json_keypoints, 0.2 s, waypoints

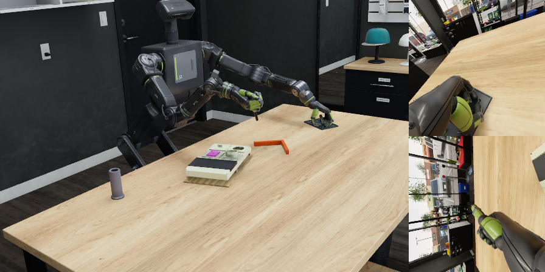R 736 -241 293, 77 60 22, 57 -48 -67, 0, tips 66 95 80, 22 44 79, 5 41 78, -11 40 78, -30 51 79. L 717 278 -1, 16 -22 -96, -89 -46 -5, 2, tips 18 -34 106, 18 -60 108, 6 -44 74, -10 -40 66, -21 -39 60. Base. Camera 1712 -1724 731, -62 71 -32, 76 64 -6
{"right": {"points": [643.9, -313.4, 266.4, 730.3, -236.3, 299.5, 741.6, -245.8, 286.0], "thumb": [66.1, 94.9, 79.8], "index": [21.9, 43.7, 79.1], "middle": [4.6, 40.6, 77.8], "ring": [-11.3, 40.4, 77.8], "little": [-29.8, 50.6, 79.5]}, "left": {"points": [697.4, 303.7, 114.6, 707.0, 272.7, -1.5, 726.8, 282.9, -0.4], "thumb": [17.6, -34.4, 106.0], "index": [18.5, -59.7, 107.6], "middle": [6.2, -43.6, 74.0], "ring": [-10.1, -40.3, 66.0], "little": [-21.4, -39.2, 59.8]}, "base": [0.0, 0.0, 0.000]}

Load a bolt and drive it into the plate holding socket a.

{"right": {"points": [644.4, -313.1, 267.1, 731.0, -235.9, 299.7, 742.2, -245.5, 286.2], "thumb": [64.0, 95.6, 79.5], "index": [21.9, 44.2, 75.8], "middle": [4.6, 41.6, 73.0], "ring": [-11.4, 40.9, 75.7], "little": [-29.6, 50.8, 78.3]}, "left": {"points": [697.5, 304.2, 110.7, 706.6, 273.2, -5.4, 726.9, 283.7, -4.3], "thumb": [17.2, -34.2, 106.3], "index": [18.5, -59.5, 107.6], "middle": [6.2, -43.6, 74.4], "ring": [-10.2, -40.5, 65.7], "little": [-21.2, -39.3, 59.4]}}
